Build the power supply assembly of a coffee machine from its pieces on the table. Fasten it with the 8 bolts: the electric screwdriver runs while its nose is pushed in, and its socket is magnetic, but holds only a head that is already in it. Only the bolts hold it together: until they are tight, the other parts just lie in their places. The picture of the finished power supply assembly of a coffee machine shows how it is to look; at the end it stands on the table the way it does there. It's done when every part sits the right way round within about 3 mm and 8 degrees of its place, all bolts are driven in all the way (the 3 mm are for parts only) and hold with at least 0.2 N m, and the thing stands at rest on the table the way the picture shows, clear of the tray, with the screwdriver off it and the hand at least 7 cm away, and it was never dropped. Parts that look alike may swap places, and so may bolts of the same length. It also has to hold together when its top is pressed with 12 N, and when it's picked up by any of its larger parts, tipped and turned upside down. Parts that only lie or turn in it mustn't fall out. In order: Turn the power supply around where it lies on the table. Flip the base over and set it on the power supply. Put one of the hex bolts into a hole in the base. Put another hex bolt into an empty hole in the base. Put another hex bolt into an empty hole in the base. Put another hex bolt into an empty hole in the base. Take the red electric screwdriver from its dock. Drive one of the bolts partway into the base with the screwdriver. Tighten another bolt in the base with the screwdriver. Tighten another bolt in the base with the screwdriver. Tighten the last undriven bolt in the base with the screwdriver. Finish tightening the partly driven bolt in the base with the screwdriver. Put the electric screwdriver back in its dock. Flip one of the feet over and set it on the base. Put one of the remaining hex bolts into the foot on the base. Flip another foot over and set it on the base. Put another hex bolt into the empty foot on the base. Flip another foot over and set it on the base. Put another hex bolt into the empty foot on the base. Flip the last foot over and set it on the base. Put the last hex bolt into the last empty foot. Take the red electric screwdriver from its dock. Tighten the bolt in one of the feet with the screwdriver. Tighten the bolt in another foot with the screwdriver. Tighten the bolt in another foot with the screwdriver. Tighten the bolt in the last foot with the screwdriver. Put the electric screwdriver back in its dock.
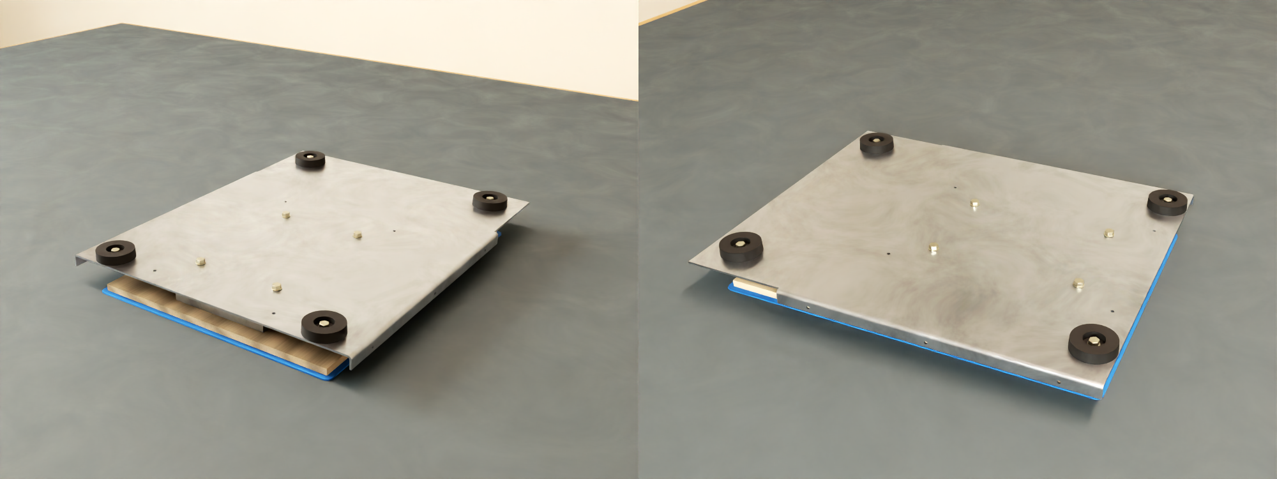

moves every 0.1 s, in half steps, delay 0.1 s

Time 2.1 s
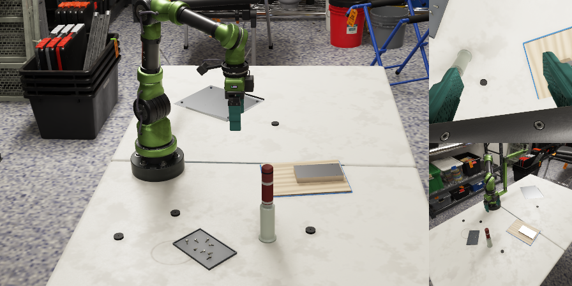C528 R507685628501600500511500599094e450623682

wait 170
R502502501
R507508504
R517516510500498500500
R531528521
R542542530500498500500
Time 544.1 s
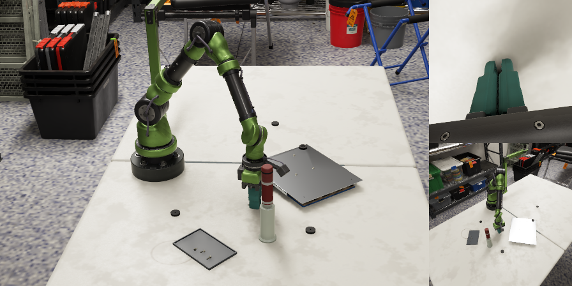C528 R518755629500600500466500406006e488639672

R503470503501498498500
R509456510506494492500
R518450520510490485500
R526454532513486478500
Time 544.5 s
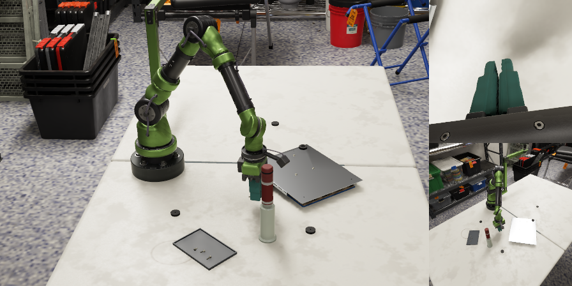C528 R519747631504600503469504405006e484636674

R527456538513484473500
R527450536515484473500
R526448534513484473500
R524452535511482472500
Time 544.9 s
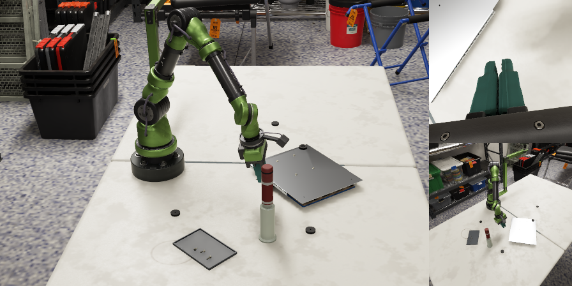C528 R525736639523596515483519403006e473630674

R524454535510482470500
R524454533510484470500
R522462535510484475500
R521476538508482477500
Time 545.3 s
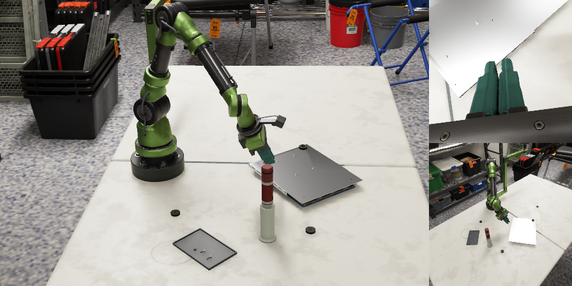C528 R530726646541588525501527404006e465627675

R525488545509480479500
R532492554509476479500
R533496559510474476500
R533498559510476476500
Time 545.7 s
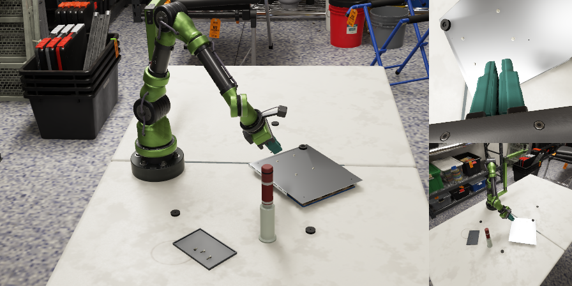C528 R537723657550578538522531407006e464627675

R532496562508478475500
R532496564507478473500
R534494561507478473500
R533494559507478471500e518510483
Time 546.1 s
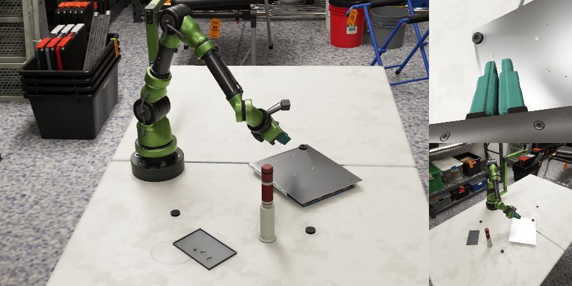C528 R544722671556565551544529415006e468628673

R534494561507480471500
R531496560505484472500
R531508560505486472500
R533528559505486474500
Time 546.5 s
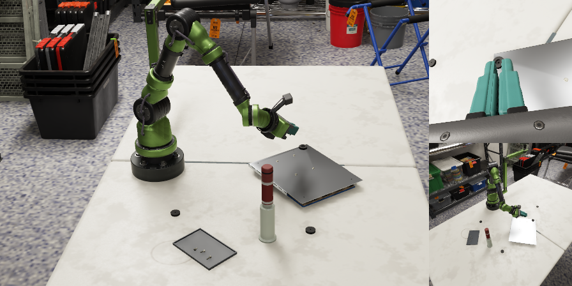C528 R552721684560550562561521423006e473631670

R534542563503488472500
R535548567500490469500
R529546560498492471500
R523538544500494477500
